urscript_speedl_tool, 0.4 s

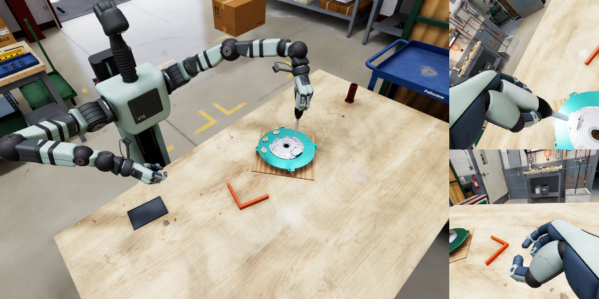R -270 761 637, 66 54 51, 61 1 -79, 8, tips 15 25 90, 15 54 91, 6 36 62, -9 34 55. L 244 675 864, -3 100 -5, -27 4 96, 27, tips 12 -20 104, 20 -59 105, 4 -59 105, -9 -36 47. Base. Camera 983, -5 72 69, 100 7 0

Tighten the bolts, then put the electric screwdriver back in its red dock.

speedl(in_tool([0.003, 0.000, 0.003, 0.00, 0.00, 0.00]), a=5) # right
rq_move(230) # right
set_thumb([0.000, 0.000, 0.000]) # right
set_index([0.000, 0.000, 0.000]) # right
set_middle([0.000, 0.000, 0.000]) # right
set_ring([0.000, 0.000, 0.000]) # right
speedl(in_tool([-0.003, 0.002, 0.001, 0.00, 0.00, 0.00]), a=5) # left
rq_move(218) # left
set_thumb([0.000, 0.000, 0.000]) # left
set_index([0.000, 0.000, 0.000]) # left
set_middle([0.000, 0.000, 0.000]) # left
set_ring([0.000, 0.000, 0.000]) # left
set_base([0.005, 0.173, -0.009])
